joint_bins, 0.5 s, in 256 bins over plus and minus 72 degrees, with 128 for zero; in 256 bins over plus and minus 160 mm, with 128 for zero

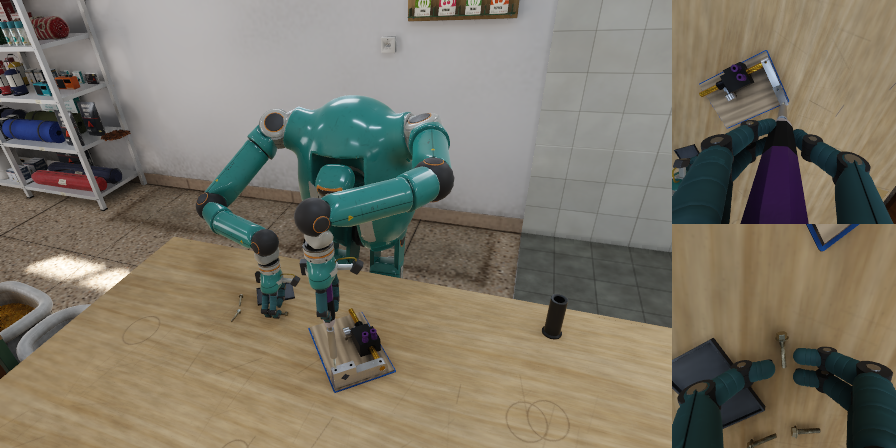R joints 57 37 -59 103 57 -92 59, 414 -100 18, 4 1 -100, 99 17 4, 17, tips 0 -17 130, 12 17 131, -12 16 131. L joints 97 41 -70 60 91 -96 -126, 591 162 248, -1 2 -100, 97 25 0, 16, tips 0 16 145, 12 -16 147, -12 -19 146. Torso joints 477. Base. Camera 1220 502 906, -77 -37 -53, -38 92 -9

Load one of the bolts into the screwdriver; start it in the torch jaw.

128 128 128 128 128 128 128 35 128 128 128 128 128 128 128 128 128 128 128 128 127 128 128 127 4 128 128 128 128 128 128 128 128 128 128 128 128 128
